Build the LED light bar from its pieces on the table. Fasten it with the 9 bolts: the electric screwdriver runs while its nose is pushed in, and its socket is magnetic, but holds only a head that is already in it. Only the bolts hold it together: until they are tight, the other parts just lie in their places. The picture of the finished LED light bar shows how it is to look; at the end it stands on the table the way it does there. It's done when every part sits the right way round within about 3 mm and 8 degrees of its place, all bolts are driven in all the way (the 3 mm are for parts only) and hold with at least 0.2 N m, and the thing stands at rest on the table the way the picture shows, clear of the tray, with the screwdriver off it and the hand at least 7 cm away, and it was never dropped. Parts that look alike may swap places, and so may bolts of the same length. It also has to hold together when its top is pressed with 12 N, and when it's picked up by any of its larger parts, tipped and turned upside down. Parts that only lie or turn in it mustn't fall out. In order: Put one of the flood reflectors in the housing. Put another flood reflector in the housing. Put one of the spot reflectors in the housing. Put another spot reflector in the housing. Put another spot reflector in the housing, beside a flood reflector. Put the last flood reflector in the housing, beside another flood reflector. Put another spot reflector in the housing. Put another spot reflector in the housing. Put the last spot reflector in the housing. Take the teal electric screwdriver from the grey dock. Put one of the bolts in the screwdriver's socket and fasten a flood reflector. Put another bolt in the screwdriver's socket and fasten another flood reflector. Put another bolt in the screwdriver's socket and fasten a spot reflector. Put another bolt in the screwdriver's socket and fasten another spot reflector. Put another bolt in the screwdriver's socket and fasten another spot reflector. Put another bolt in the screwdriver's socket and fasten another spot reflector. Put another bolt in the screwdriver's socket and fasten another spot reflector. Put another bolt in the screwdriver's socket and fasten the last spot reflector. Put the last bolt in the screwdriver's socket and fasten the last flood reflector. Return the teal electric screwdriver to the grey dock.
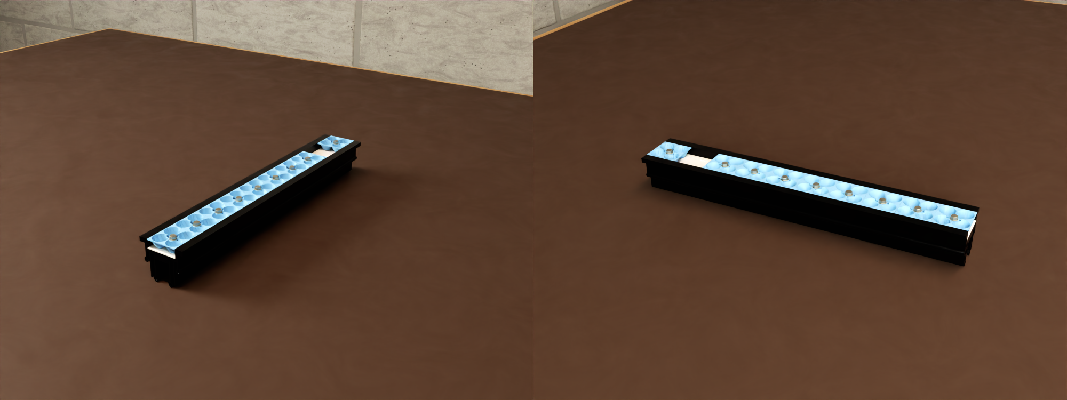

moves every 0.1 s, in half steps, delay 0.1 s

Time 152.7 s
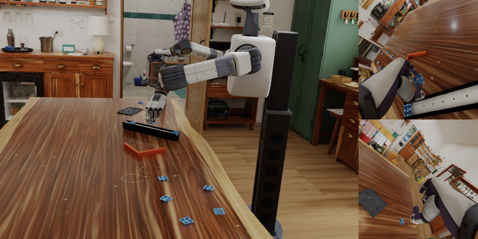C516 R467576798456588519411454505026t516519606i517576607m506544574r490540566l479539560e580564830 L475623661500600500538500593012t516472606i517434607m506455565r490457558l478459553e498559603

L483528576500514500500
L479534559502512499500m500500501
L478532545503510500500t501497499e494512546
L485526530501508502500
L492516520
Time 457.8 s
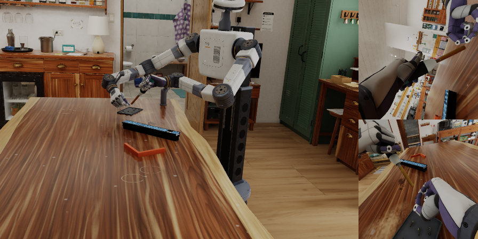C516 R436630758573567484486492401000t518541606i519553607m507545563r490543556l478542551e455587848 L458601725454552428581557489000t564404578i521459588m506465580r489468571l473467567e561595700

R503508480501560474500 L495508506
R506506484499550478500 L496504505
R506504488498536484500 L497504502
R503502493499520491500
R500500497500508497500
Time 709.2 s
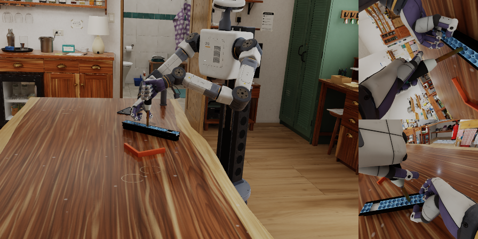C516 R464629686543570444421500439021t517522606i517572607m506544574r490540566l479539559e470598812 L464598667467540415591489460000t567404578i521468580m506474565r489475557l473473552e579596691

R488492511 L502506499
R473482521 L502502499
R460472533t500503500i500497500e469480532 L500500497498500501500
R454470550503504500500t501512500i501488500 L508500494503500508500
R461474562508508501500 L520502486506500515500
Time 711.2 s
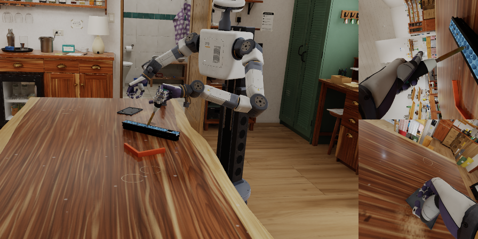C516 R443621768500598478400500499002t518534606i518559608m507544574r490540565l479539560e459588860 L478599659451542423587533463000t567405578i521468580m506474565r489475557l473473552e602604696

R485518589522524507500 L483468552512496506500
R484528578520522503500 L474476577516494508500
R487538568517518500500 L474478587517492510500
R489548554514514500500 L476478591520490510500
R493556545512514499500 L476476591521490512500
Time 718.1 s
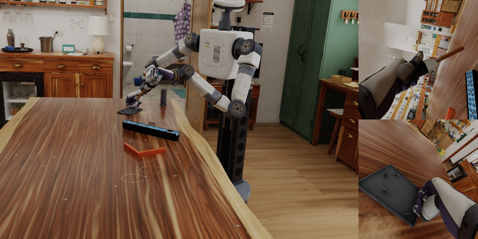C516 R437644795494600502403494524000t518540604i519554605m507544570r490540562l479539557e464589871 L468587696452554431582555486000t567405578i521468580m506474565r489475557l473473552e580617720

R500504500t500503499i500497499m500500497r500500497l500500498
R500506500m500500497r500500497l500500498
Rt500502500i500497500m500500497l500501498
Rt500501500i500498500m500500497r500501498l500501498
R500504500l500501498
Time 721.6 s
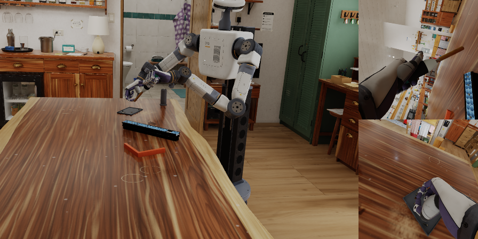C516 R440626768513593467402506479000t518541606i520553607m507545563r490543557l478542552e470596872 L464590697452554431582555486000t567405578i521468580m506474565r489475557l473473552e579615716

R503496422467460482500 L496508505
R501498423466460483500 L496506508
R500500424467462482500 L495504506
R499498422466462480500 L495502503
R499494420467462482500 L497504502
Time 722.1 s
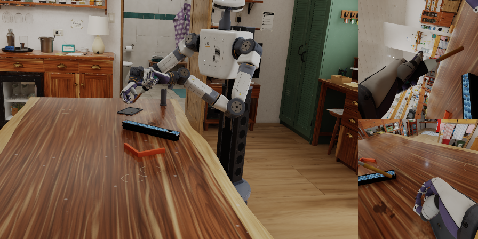C516 R442624747542577451417510444000t518540606i520553607m507544563r490543556l478542551e467596865 L463591698452554431582555486000t567405578i521468580m506474565r489475557l473473552e579615716

R501492418467462482500 L497504502
R503492422468462483500 L497502502
R501494433472468485500 L497502502
R502498452480478490500
R504500470488486494500
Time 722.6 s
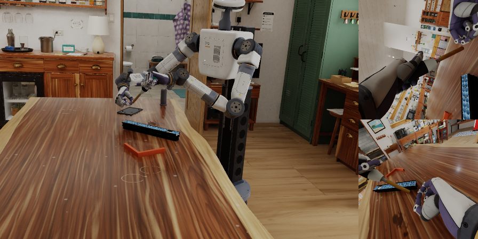C516 R443621727569554451441502419000t518540606i520553607m507544563r490543556l478542551e465600842 L461593698452554431582555486000t567405578i521468580m506474565r489475557l473473552e578615717

hold
Rt501505498
hold
hold
Ri500494496
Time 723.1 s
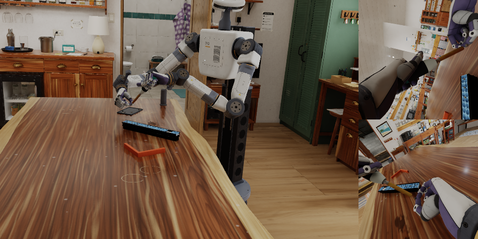C516 R443621726570552452444500417000t518541606i520553608m507544563r490543556l478542551e466600839 L462593698452554431582555486000t567405578i521468580m506474565r489475557l473473552e578615717

hold
hold
Rm500501500
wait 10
L501500502e501496492
L500502503
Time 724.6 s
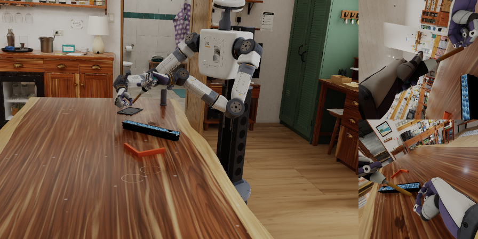C516 R443621726570552452444500417000t518540606i519553608m507545563r490543556l478542551e466600839 L462593698452554431582555486000t567405578i521468580m506474565r489475557l473473552e579615717

L498504504e501494487
L495506506e500494486
R500498500 L496506505
L497506507e500498497
L499504508
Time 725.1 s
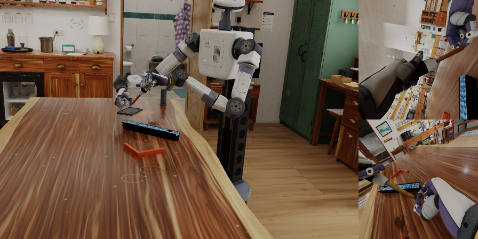C516 R443621726570552452444500417000t518540606i519553608m507545563r490543556l478542551e466600839 L461595699452554431582555486000t567405578i521468580m506474565r489475557l473473552e579614715

L497500507
L497498502
L496498498
L498500497
L500500497
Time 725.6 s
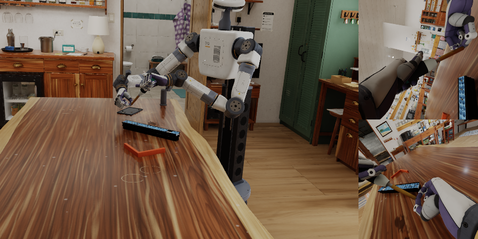C516 R443621726570552452444500417000t518540606i519553608m507545563r490543556l478542551e466600839 L460595700452554431582555486000t567405578i521468580m506474565r489475557l473473552e578613715

L502502499
L503502500
L502502503
L502500506503496498500e495498496
L500498507507492495500e487492492
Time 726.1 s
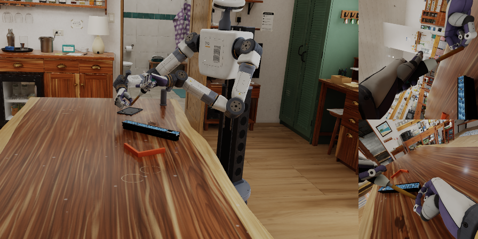C516 R443621726570552452444500417000t518540606i519553608m507545563r490543556l478542551e466600839 L460595700452554431582555486000t567405578i521468580m506474565r489475557l473473552e578614715

L498498504508490494500e480486485
R500498500 L498502501511488492500e477482482
L503506498514484492500e477482485
L506506498514482492500
Rt501504498 L509506499513482491500
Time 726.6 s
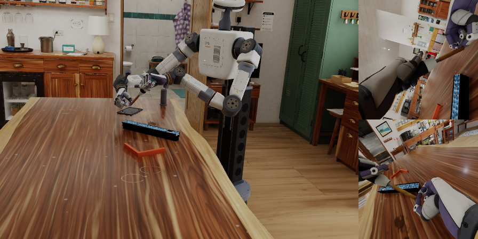C516 R443621726570552452443500418000t518540606i519553608m507545563r490543556l478542551e466600839 L461596700463562431586551500000t567405578i521468580m506474565r489475557l473473552e574610711

L508506501513484491500
L508504504513484491500e477492502
L505502507511484492500e474484491
L502500506508486494500
L498500504505492497500
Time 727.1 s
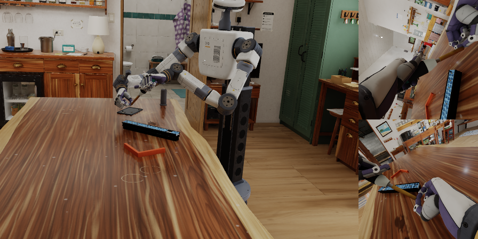C516 R443621726570552452444500417000t517540606i519553608m507545563r490543556l478542551e466600839 L463598700477572434588544517000t567405578i521468580m506474565r489475557l473473552e568609712

L495498503500500500500
Ri501494495 L496498501495508503500
L494498499489516508500
L492496499484522512500
L490494500480524514500e538504481
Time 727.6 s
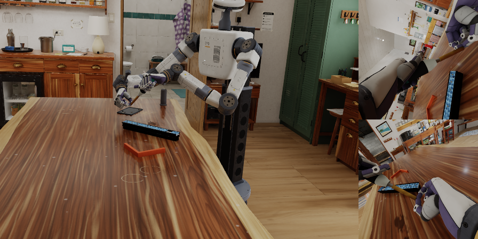C516 R443621726570552452443500418000t517540606i519553607m507545563r490543556l478542551e466600840 L462597700471568433588547509000t567405578i521468580m506474565r489475557l473473552e569608711

L490492500479526515500
L491492501477528516500
L491494501477530516500
L491494501476532517500
L491492501476532517500
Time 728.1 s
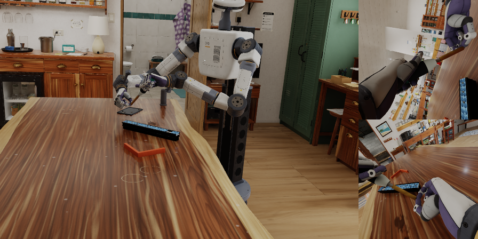C516 R443621726570552452443500418000t517540606i519553607m507545563r490543556l478542551e466600839 L458595700446549432579557478000t567405578i521468580m506474565r489475557l473473552e579607704

L491492504474530516500
L493494505481524511500
L498500504493508505500
L503502500508490497500
R500500500 L508504497517478490500l500499498
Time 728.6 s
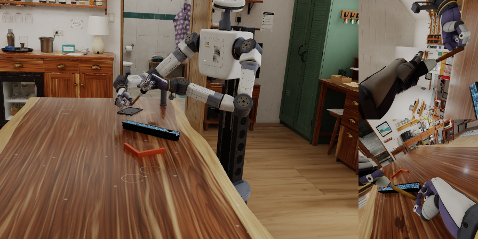C516 R443621726570552452444500417000t517539607i519553606m507545563r490543556l478542551e466600839 L457593701430534437568559456000t567405578i521468580m506474565r489475557l473473552e586606701

Rt501506497i501495497 L510504497521470485500
Rt501506497i501497499 L515502497523468484500
L516498498521472485500
Ri501496499 L512494499513482491500
L506492498
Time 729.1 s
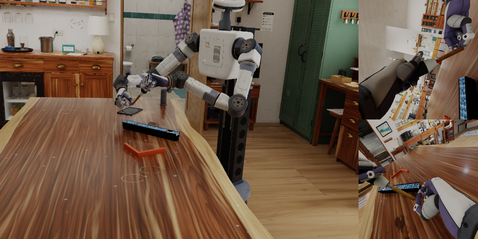C516 R443621726570552452444500417000t518542606i520552606m507545563r490543556l478542551e466600839 L461595700451553431582555485000t567405578i521468580m506474565r489475557l473473552e579608705

R500500500 L500498500500500500500
Rt500505497i500495498
L500502503
hold
Rt501506497
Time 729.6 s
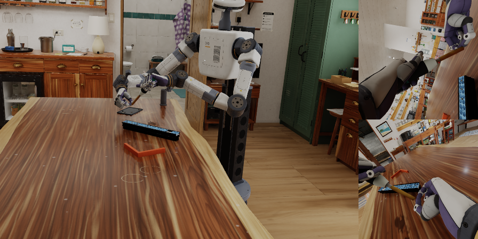C516 R443621726570552452444500417000t517541606i519551607m507545563r490543556l478542551e466600839 L461595700451553431582555484000t567405578i521468580m506474565r489475557l473473552e579608705

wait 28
Rt501503497i501498498m500499501l500500501
Rt500493500i499508500m500498504r500498503l501498503
Rt499484501i498518501m499499506r500499505l501498507
Rt499482502m499498508r500498508l501498507
Ri498514500m499499507
Rt500492501i499507500m500500505r500499505l500499502
Rt500497499m500501503r500500502l500500501
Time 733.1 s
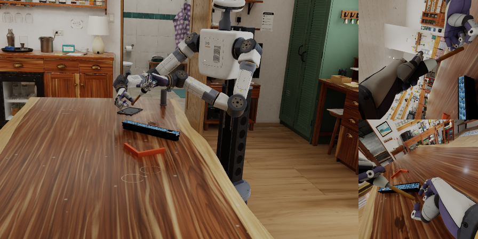C516 R443621726570552452444500417016t517524607i517569608m506543571r490540564l479539558e466600839 L461595700451553431582555484000t567405578i521468580m506474565r489475557l473473552e579608705

Rl500500501
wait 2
L503496500
hold
L508490497
L511484492
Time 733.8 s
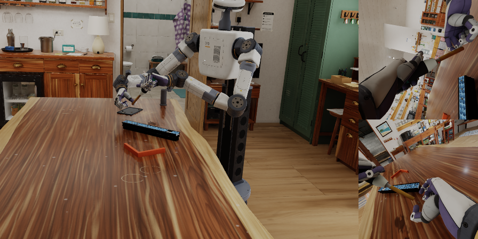C516 R443621726570552452444500417022t517522606i517573608m506544574r490540566l478539559e466600839 L461595700451553431582555484000t567405578i521468580m506474565r489475557l473473552e580608705

R503498493501502502500 L513478488500502497500
R507498483502504503500 L510474483498502494500
R520498456503510505500 L501468470490504485500
R532498428509518509500 L491466453482508471500
R541498409511522512500 L484474436474510460500
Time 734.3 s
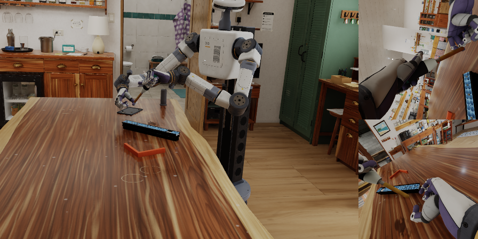C516 R445621722568555450441500420022t517522606i517573608m506544574r490540566l478539559e466600837 L463589696453553430584550481000t567405578i521468580m506474565r489475557l473473552e580604700

R540496405512524513500 L481484428469512456500
R539502411511522512500 L480498431466512456500
R537506414508522511500 L481502435467512457500
R533520430507520510500 L485514444473510463500
R523532447506516508500 L490526458480508472500
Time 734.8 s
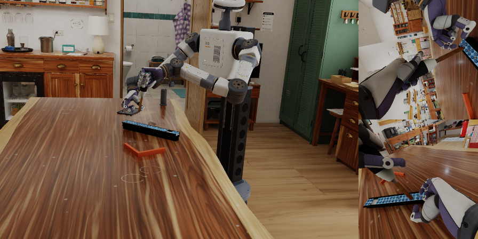C516 R455622696550566444425501434022t517522606i517573608m506544574r490540566l478539559e470601818 L458586677465546418593504463000t567405578i521468580m506474565r489475557l473473552e573581684

R514536465506510505500 L492530471486506483500
R508528480505506504500 L496524483491504491500
R503516490 L499512491497502495500
hold
R500502500
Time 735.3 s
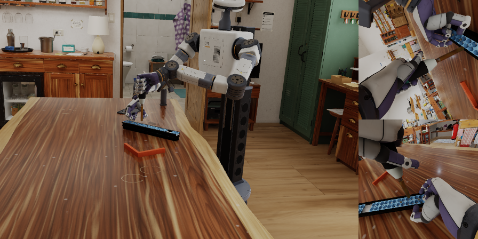C516 R458629689544570444421501439022t517522606i517573608m506544574r490540566l478539559e474603812 L457592671468541415591489460000t567405578i521468580m506474565r489475557l473473552e572580683

hold
hold
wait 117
R496494505501500502500t501511500i501489500 L505498504503500500500
R488486511506498505500t501512500i501488500 L515498507506498505500
R475474523514494512500i501489500 L530494515511496512500e533512494
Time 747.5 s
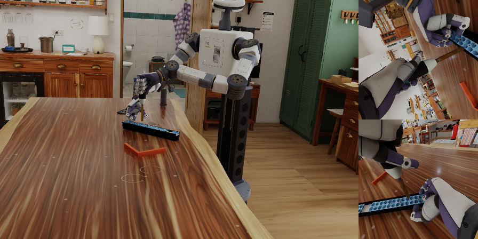C516 R457629690543571445421501439015t517526607i517568608m506544574r490540566l478539559e474603812 L457592671467542415591490460000t567405578i521468580m506474565r489475557l473473552e573580683

R462466539522488521500t500505500 L549488527518494522500
R447468557531482530500t499494500i500498499 L564482535525492531500
R438480569538480537500t500497499i501496498m500500497r500500498l501500498 L577482539530490535500
R431492572541478540500t500501498i501493497r500500497 L585482540531488537500
R434502569539478541500m500500497l501500497 L588482541529488538500
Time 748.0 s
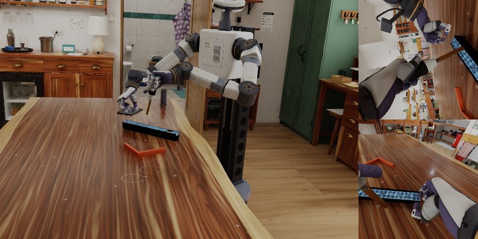C516 R442624706526593474431499427005t517530606i519558607m506543572r490540564l479539558e461591817 L474589680461550423592524468000t567405578i521468580m506474565r489475557l473473552e591590684

R438510564537480538500t501505498m500500497r500500497l501500497e465458520 L588484541529488538500
R449522556530482532500t500500501i499504502m500500502r500500502l500500502 L582486535529488534500
R459526542522488524500t500501501m500500502r500500502 L567490528524490527500e567528528
R473526527514492517500t500500502i499505502r500501503 L547494521517494520500
R484514512507496510500m500500502r500500502 L525496511509496513500
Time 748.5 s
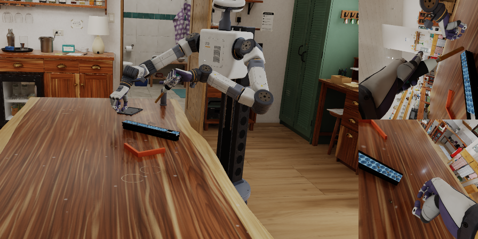C516 R429629719503600498442500419002t518534606i518559608m506543572r490540565l479539559e456585822 L493586689452554431583554484000t567405578i521468580m506474565r489475557l473473552e610599692

hold
hold
R500500500500500500500
L501500502
hold
hold
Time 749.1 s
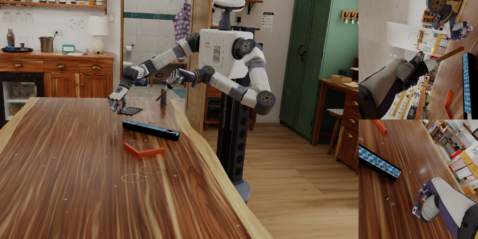C516 R428630720501600500443501418002t518534607i518560608m506543574r490540566l479539559e456585822 L494586689451554431582556486000t567405578i521468580m506474565r489475557l473473552e611600693

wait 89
R504500499500504500500
R514502495500510500500
R530508491500522500500
R551514488500538500500
R567520487500550500500
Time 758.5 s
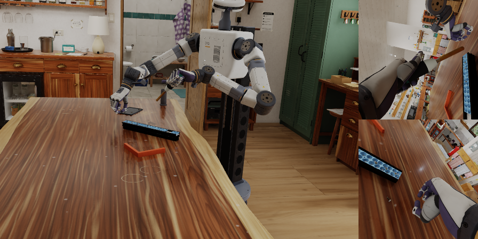C516 R430630719501600500436501423002t518534607i518560608m506543574r490540566l479539559e457586820 L494586689451554431582556486000t567405578i521468580m506474565r489475557l473473552e611600693

R570524487501554502500
R558530488501546502500
R536530492500528500500
R512526496500512500500
R503520500
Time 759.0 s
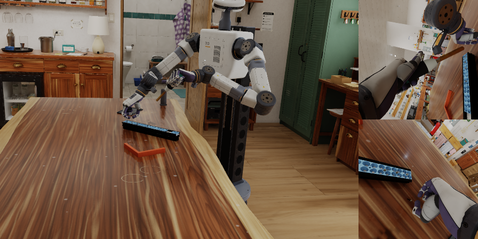C516 R445637716501600499412501453002t518534607i518560608m506543574r490540566l479539559e466594812 L494586689451554431582556486000t567405578i521468580m506474565r489475557l473473552e611600693

R501512502
hold
hold
hold
hold
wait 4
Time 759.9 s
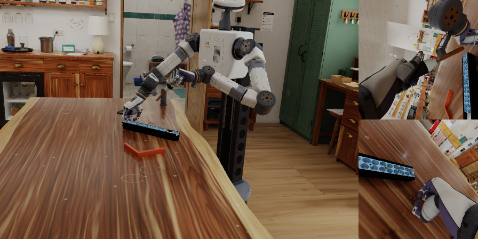C516 R445640716501600500411501454002t518534607i518560608m506543574r490540566l479539559e467595811 L494586689451554431582556486000t567405578i521468580m506474565r489475557l473473552e611600693

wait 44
R502502499
R502506496500498500500
R503510493500496500500
R501510492500494500500
R501508492
R503506493500496500500
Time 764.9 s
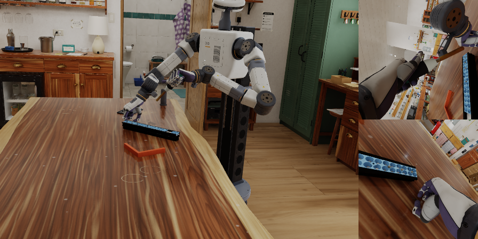C516 R446642715501600500413501451002t518534607i518560608m506543574r490540566l479539559e468595811 L494586689451554431582556486000t567405578i521468580m506474565r489475557l473473552e611600693

R504506495
R502508499
R500510500e497496500
R500510500
R500508500
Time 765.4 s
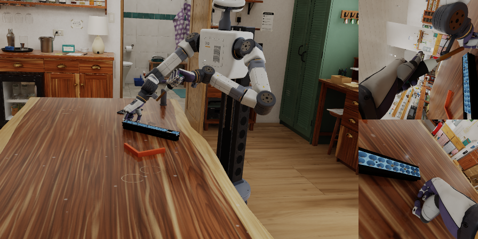C516 R446644714501600500413501450002t518534607i518560608m506543574r490540566l479539559e468595810 L494586689451554431582556486000t567405578i521468580m506474565r489475557l473473552e611600693

R503508500
R500500500
R501498502
hold
hold
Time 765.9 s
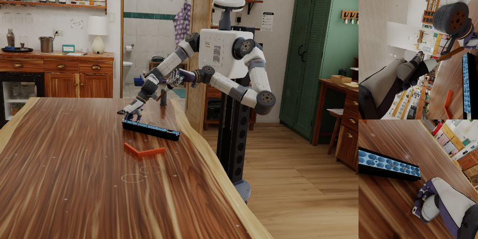C516 R446644714501600500413501450002t518534606i518560608m506543574r490540566l479539559e468595810 L494586689451554431582556486000t567405578i521468580m506474565r489475557l473473552e611600693

R500500500
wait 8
Ri500500501
R501500502
R503504500
hold
hold
Rt500501499i500498499
Rt500504498i501496498m500500498r500500498l500500499
R501506502t500506497i501494497m500500497r500500497l500500497
Rm500500497
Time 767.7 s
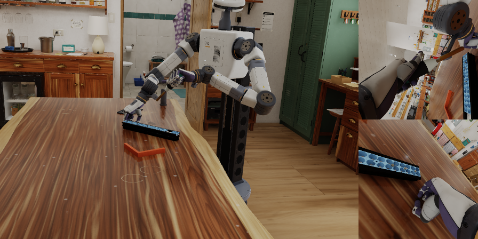C516 R446644714501600500413500450001t518535606i518558607m506543574r490540566l479539559e468595810 L494586689451554431582556486000t567405578i521468580m506474565r489475557l473473552e611600693

Rm500500497r500500497
Rt500502499i500498500m500500497r500500497l501501498
Rm500500497l501501498
R500502500t500501500m500500497r500500497l501501498
Rt500500501i500499501m500500497r500500497l500500498
